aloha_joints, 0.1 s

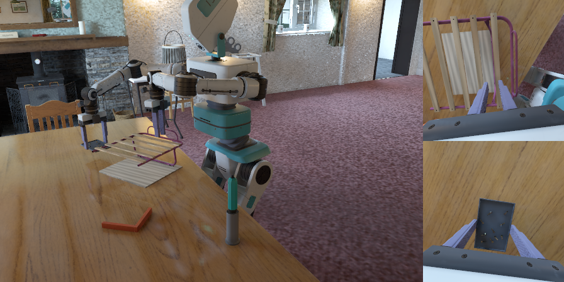R joints 95 58 -111 76 -83 74 -81, 516 -425 823, 0 0 -100, -99 -16 0, 96. L joints 98 -7 -92 94 -82 88 -146, 317 -109 920, 0 2 -100, -92 -39 -1, 29. Torso joints 329. Base. Camera 1086 1335 1477, -56 -76 -35, -80 60 -2
[1.707, -0.116, -1.603, 1.647, -1.435, 1.534, -2.553, 0.23, 1.654, 1.004, -1.934, 1.334, -1.457, 1.296, -1.422, 0.75, 0.329, 0.000, 0.000, 0.000]

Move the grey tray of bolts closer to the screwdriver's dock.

[1.728, -0.033, -1.621, 1.659, -1.395, 1.593, -2.442, 0.23, 1.744, 1.026, -1.898, 1.365, -1.446, 1.413, -1.409, 0.67, 0.329, 0.000, 0.000, 0.000]
